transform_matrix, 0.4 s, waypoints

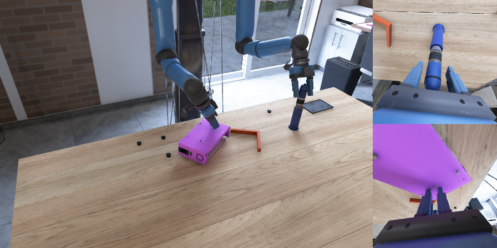R 456 -113 849, 0 46 -89, -100 -2 0, 16. L 510 292 945, 49 -7 -87, 15 99 0, 58. Base. Camera 1356 -606 1547, -77 31 -56, 37 93 0
right matrix: 0.016 -1.000 -0.004 0.456 -0.887 -0.016 0.461 -0.113 -0.461 -0.004 -0.887 0.849; gripper: 0.016
left matrix: -0.857 0.150 0.493 0.510 0.131 0.989 -0.074 0.292 -0.498 0.001 -0.867 0.945; gripper: 0.058
base: 0.000 0.000 0.000

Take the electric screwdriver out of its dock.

right matrix: 0.016 -1.000 -0.004 0.456 -0.887 -0.016 0.462 -0.113 -0.462 -0.004 -0.887 0.849
left matrix: -0.855 0.149 0.496 0.520 0.129 0.989 -0.074 0.289 -0.501 0.001 -0.865 0.925
